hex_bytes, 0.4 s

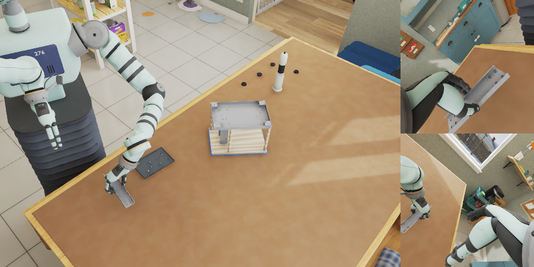R -438 794 756, 0 100 0, 43 0 -90, 81, tips 13 -10 103, 18 89 104, 3 89 105. L -287 1055 748, 0 100 0, 81 0 59, 24, tips 13 -20 104, 18 -56 105, 4 -57 105. Base. Camera 1892, 1 72 69, 100 -1 0

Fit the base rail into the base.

80080080080080080000080080080080080080080080080060D9496487F37FD62CE29800800800800800800800800800800800800
